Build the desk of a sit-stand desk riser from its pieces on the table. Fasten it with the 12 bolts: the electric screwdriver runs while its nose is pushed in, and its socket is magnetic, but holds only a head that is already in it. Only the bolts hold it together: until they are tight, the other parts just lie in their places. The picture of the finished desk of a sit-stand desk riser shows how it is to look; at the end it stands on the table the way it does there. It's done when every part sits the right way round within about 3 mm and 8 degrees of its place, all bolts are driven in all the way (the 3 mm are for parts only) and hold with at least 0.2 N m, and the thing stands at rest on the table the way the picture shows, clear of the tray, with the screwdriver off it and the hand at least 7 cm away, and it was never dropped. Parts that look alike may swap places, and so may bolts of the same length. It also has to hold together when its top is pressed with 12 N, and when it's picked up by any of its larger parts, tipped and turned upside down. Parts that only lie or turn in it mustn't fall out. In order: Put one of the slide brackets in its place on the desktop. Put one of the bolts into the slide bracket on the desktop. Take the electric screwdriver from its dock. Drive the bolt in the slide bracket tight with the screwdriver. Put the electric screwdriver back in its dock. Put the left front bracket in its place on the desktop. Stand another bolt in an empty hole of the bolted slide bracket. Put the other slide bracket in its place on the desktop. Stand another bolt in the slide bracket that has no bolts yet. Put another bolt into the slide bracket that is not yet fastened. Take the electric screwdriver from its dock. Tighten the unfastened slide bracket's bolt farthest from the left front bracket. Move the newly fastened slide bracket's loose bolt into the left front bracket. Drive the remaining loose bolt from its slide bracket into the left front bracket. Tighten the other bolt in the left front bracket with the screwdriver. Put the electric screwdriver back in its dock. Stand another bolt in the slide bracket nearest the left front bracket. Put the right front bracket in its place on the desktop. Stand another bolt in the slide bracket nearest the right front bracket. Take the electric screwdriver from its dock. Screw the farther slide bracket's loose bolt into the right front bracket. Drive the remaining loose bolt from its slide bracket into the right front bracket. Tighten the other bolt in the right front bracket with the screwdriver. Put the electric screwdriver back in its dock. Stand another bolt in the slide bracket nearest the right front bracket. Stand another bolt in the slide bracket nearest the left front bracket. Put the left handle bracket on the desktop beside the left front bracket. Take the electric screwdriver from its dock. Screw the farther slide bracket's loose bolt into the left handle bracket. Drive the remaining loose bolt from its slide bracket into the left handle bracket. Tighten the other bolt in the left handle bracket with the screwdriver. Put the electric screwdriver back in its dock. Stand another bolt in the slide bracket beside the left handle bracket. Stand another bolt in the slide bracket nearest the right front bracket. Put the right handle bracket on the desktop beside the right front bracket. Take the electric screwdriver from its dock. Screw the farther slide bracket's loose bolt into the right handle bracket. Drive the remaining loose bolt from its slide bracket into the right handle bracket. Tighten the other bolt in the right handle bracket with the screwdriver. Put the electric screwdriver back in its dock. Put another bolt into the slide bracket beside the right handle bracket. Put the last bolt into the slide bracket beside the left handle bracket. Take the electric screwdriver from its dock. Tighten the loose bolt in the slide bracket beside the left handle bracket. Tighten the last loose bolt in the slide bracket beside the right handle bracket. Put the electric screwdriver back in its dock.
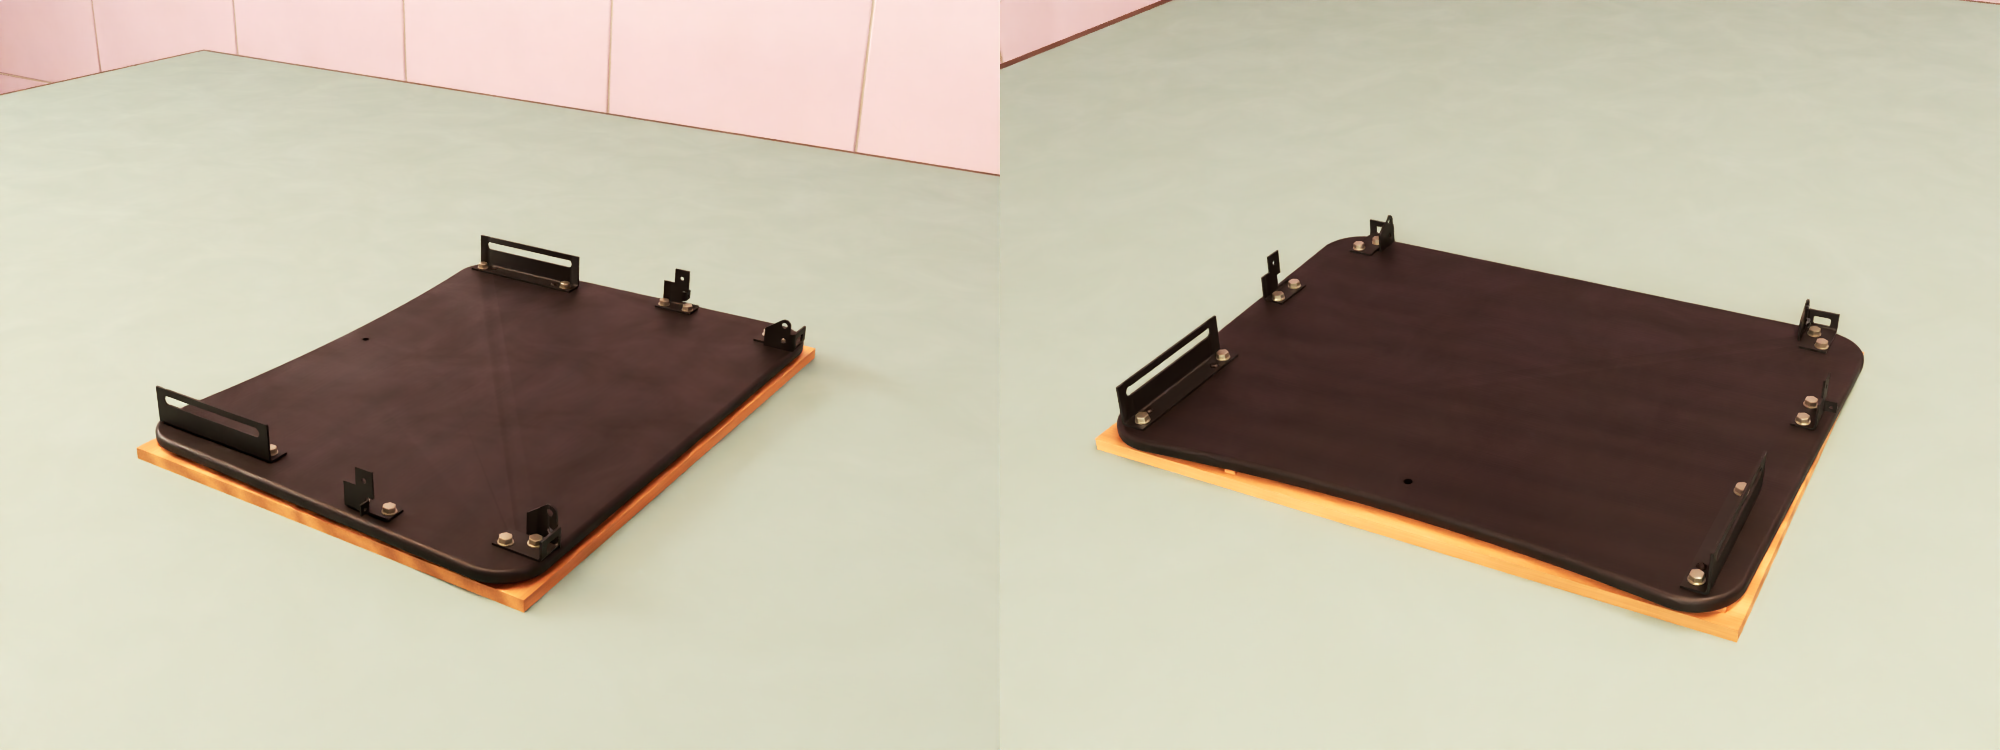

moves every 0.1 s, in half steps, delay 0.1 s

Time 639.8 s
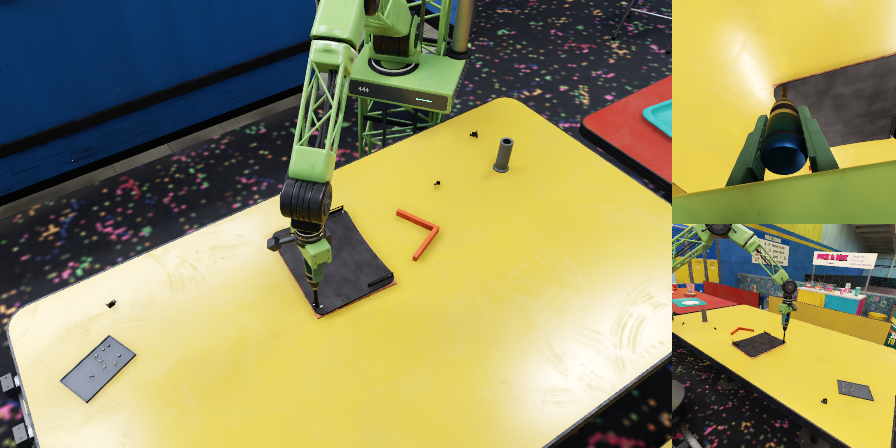C548 R478772453500600499453501588035e503640542

hold
hold
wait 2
R500504500
R500500500
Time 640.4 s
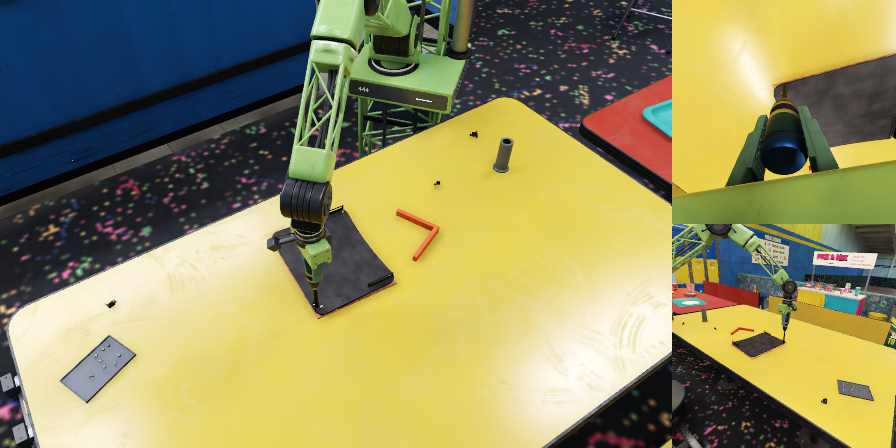C548 R478772453500600499453501588035e502640542

R500498500
hold
hold
hold
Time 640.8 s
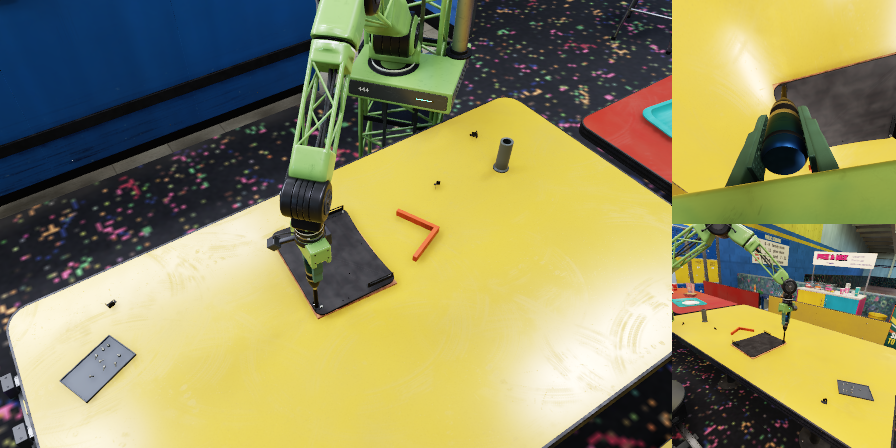C548 R478771453500600499453501588035e503639542

hold
hold
hold
hold
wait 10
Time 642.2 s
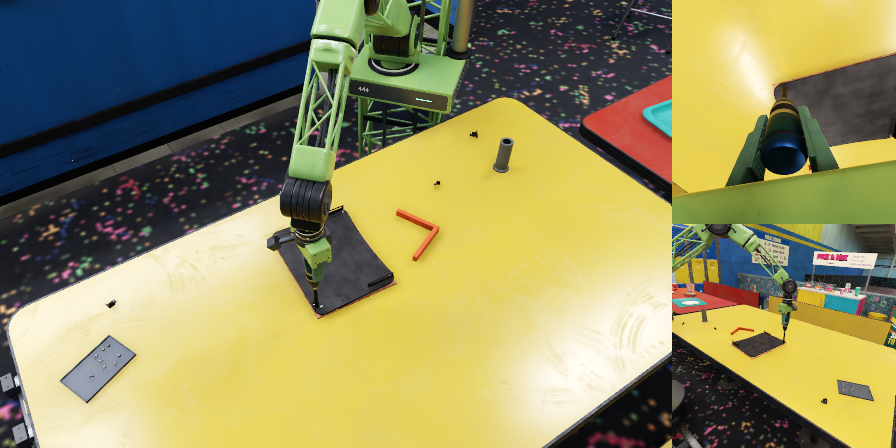C548 R478771453500600499453501588035e503639542

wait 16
R503502501
R505502502499500503500
R508502503
R508502503499500503500
R509502505498500501500
